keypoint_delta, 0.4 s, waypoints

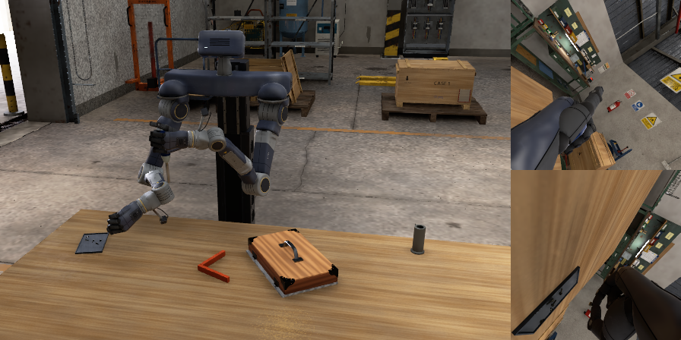R -553 867 1716, -94 29 17, -10 23 -97, 0, tips 17 39 106, 19 50 108, 6 45 63, -10 43 56, -22 42 51. L -377 518 1745, -93 -11 34, 34 3 94, 0, tips 64 -96 79, 21 -40 76, 5 -38 76, -11 -36 74, -29 -46 76. Base. Camera 946, 0 35 93, 100 1 0

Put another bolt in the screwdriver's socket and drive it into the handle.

R531525515485420454490429457t500504497i500497498m500500500r500500500l501499501 L501498500499501499499501499t500500500i500498495m500498493r500499493l500500498 B500500500
